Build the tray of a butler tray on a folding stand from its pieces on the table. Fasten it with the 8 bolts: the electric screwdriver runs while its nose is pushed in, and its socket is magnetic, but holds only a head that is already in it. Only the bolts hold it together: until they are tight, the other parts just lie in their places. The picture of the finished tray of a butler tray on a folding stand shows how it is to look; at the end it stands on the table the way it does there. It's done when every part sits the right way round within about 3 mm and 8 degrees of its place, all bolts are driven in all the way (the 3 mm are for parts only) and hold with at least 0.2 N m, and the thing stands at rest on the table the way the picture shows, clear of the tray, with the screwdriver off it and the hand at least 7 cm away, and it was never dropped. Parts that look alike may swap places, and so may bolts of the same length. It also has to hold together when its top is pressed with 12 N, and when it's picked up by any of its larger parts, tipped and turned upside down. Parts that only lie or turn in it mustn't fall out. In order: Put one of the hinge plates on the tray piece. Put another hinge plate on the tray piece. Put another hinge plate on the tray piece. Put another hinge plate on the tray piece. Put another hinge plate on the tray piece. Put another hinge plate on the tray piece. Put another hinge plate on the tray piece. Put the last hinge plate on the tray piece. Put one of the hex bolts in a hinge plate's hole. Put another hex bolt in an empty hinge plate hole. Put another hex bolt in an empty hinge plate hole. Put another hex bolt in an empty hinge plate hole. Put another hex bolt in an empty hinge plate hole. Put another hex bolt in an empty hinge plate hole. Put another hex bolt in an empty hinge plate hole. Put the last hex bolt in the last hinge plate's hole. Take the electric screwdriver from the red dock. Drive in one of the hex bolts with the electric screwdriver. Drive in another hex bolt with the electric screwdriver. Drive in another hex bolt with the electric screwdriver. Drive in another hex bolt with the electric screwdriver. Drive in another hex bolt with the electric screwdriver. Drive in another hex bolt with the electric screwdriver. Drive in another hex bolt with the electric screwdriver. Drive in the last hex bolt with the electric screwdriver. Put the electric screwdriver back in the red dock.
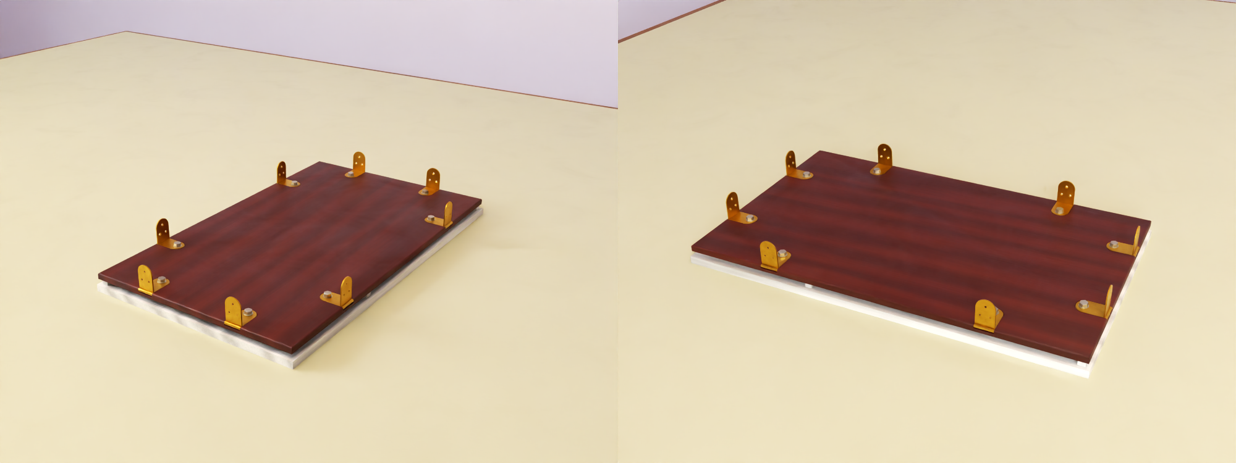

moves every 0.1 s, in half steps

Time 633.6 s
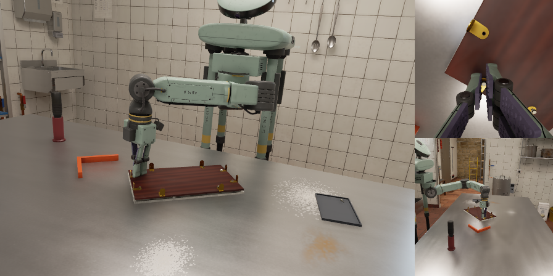C517 R457596460496600502577504436005e545539487

R500500500
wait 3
R500502500
hold
R500500500
hold
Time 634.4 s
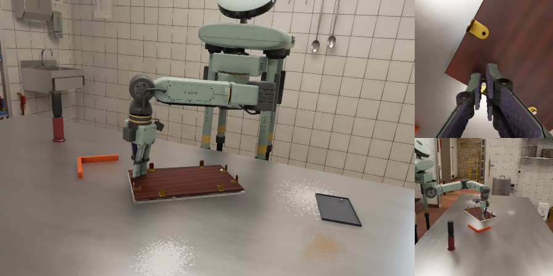C517 R457596460496600502577504436005e545539487

hold
hold
hold
hold
hold
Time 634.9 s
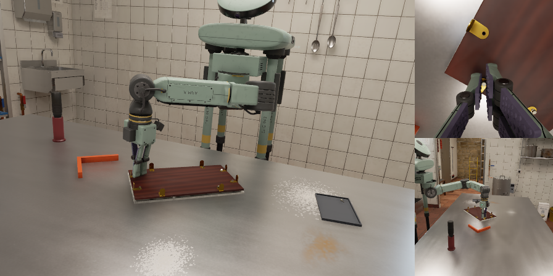C517 R457596460496600502577504436005e545539487

hold
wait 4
R500500500504500498500
hold
R500502500
hold
